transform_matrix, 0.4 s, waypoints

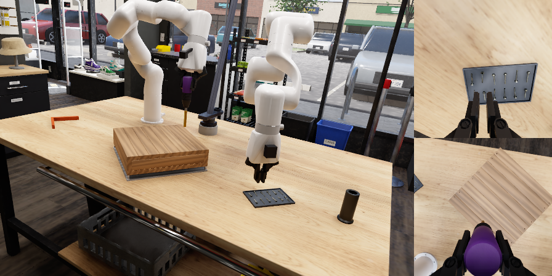R 334 78 311, 37 7 -93, 17 -99 -1, 36. L 446 460 84, 1 2 -100, -70 72 0, 10. Camera 1324 738 522, -82 -46 -34, -51 85 9
right matrix: 0.915 0.166 0.367 0.334 0.152 -0.986 0.068 0.078 0.373 -0.007 -0.928 0.311; gripper: 0.036
left matrix: -0.718 -0.696 0.013 0.446 -0.696 0.718 0.017 0.460 -0.021 0.004 -1.000 0.084; gripper: 0.010

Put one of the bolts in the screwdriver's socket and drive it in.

right matrix: 0.915 0.166 0.367 0.334 0.152 -0.986 0.068 0.078 0.374 -0.007 -0.928 0.312; gripper: 0.001
left matrix: -0.716 -0.698 0.011 0.442 -0.697 0.717 0.011 0.454 -0.015 0.000 -1.000 0.028; gripper: 0.008
